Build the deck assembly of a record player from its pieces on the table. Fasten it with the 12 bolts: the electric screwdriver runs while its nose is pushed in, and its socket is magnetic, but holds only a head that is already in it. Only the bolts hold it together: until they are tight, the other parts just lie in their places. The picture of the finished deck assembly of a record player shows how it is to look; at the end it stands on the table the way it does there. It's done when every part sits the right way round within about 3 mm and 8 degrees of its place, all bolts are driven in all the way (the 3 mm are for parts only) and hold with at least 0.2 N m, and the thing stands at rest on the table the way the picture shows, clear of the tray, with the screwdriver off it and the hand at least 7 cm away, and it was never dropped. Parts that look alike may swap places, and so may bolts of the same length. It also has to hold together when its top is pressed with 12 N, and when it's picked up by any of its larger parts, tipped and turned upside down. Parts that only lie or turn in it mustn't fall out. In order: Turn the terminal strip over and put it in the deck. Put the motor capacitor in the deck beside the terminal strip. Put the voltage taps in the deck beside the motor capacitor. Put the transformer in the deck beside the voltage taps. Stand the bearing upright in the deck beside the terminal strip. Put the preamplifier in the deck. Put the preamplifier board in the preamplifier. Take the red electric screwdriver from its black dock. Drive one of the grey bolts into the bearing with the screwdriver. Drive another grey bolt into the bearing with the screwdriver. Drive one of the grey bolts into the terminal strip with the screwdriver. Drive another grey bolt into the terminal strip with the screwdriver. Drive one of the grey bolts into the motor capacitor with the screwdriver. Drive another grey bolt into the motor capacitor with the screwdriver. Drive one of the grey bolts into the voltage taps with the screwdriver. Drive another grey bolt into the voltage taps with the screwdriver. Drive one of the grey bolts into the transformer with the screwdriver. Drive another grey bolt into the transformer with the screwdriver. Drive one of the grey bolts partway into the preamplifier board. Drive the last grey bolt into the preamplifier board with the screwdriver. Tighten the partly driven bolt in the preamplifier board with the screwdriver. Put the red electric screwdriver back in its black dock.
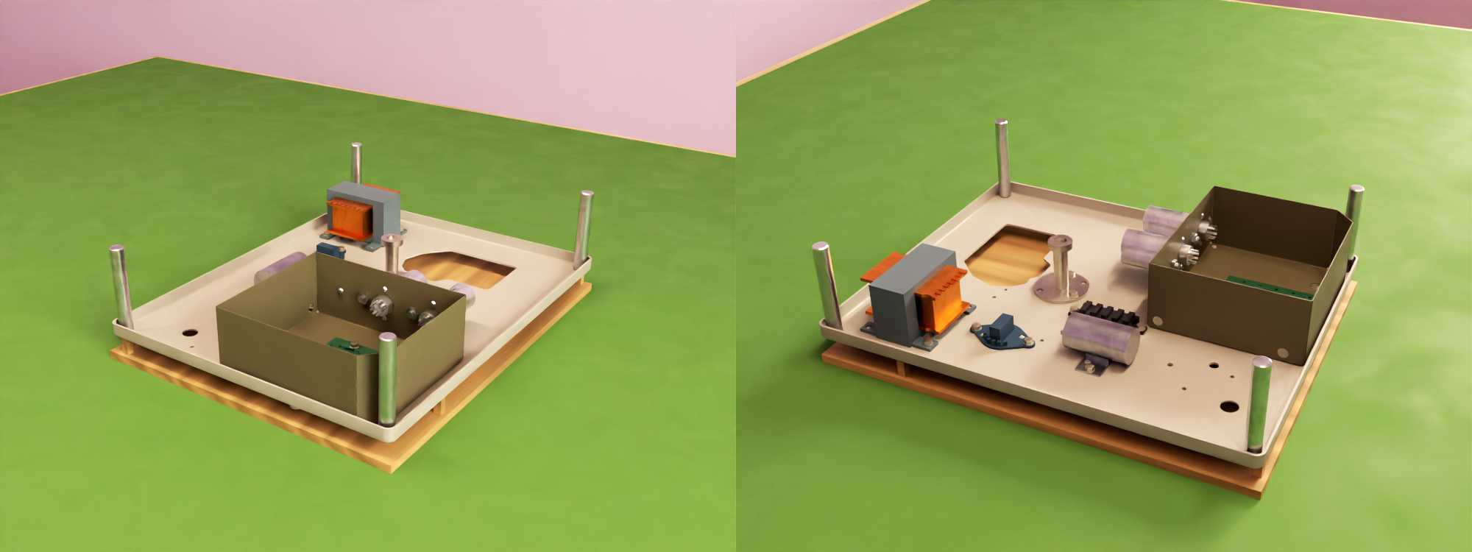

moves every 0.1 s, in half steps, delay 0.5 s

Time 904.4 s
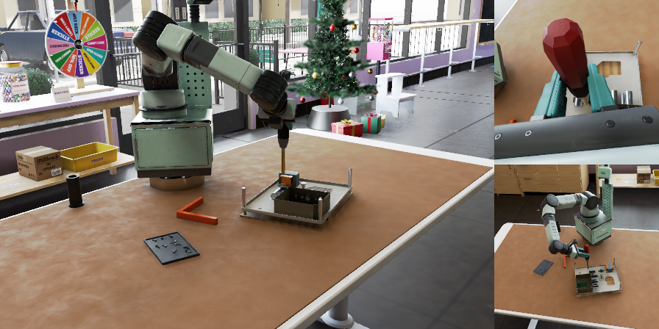C517 R522578590522556580596500474031e442514573

R426504423498514499500
R426506421498516499500e452518495
R426508421500518500500
R426512421500518500500
R428516422500518500500
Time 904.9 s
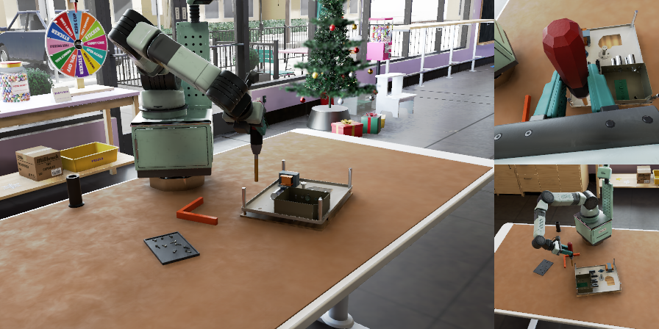C517 R502577570530558576593501463031e427513573

R427518420500520500500
R428522422502522499500
R428526422502524499500
R433534426503524497500
R440544432503524497500
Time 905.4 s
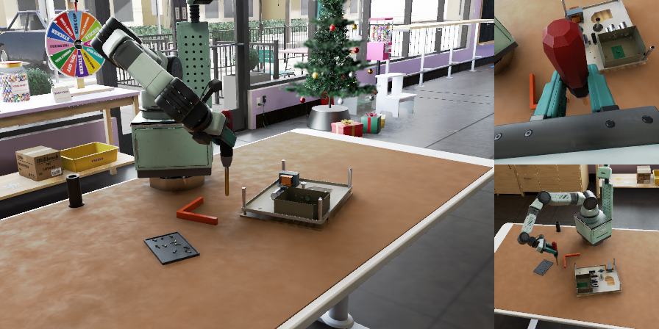C517 R483579549541559570586500450031e415518572

R456548450505522497500
R475546470505516497500
R491532487502510499500
R499514496
hold
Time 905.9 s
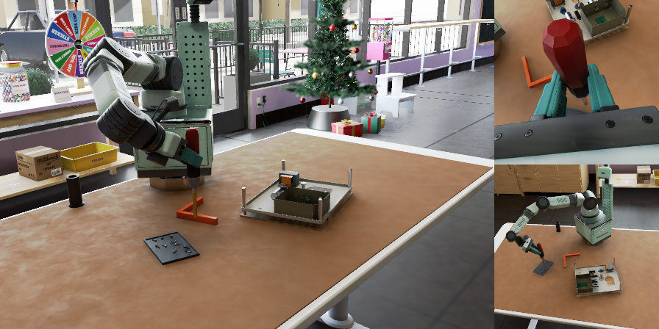C517 R464587529556557561574500433031e410530569

hold
hold
hold
hold
hold
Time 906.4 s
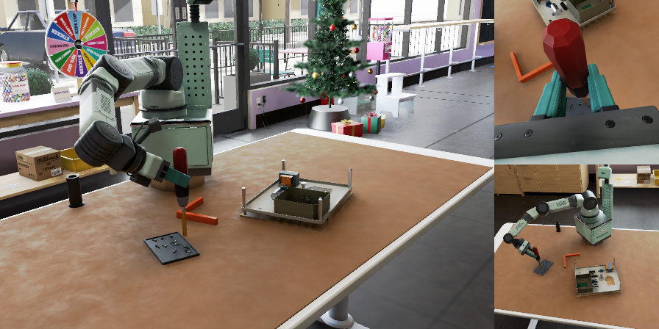C517 R459595524562555556567500425031e409541568

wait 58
R500504500
R500514500
R498524499
R500530500
R500528500
R500524500
R500518500
R500512500
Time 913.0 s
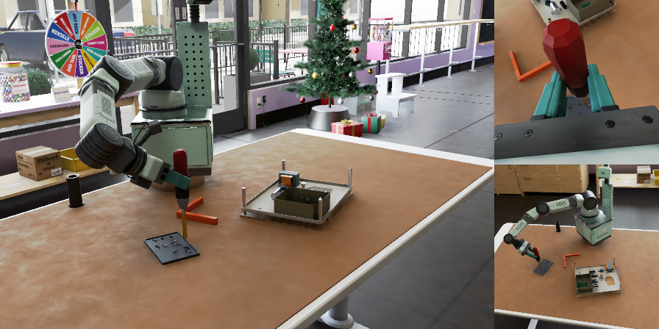C517 R459597524562555556567500425031e409541568

R501508498
R498506499
R498504499
R498504499
hold
